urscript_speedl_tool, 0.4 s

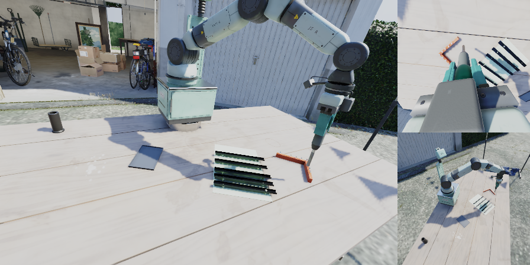R 434 224 526, 8 100 0, -76 6 -65, 34. Camera 451, 5 47 88, 99 -11 0

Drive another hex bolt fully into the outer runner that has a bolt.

speedl(in_tool([0.051, -0.130, 0.027, -0.13, -0.15, -0.42]), a=5)
rq_move(254)
